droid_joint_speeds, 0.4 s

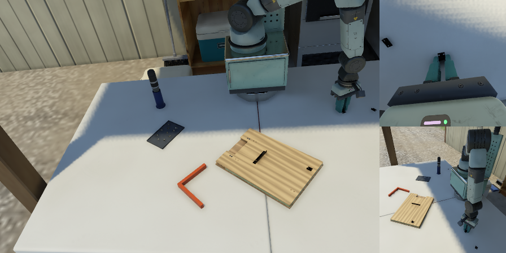R joints -57 57 7 115 -35 10 -111, 186 336 773, 0 0 -100, 44 -90 0, 16. Camera 1205 -51 1654, -72 -19 -67, -10 98 -16

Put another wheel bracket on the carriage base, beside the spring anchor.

[0.10, -0.17, 0.10, 0.07, 0.00, 0.12, -0.04, 0.86]
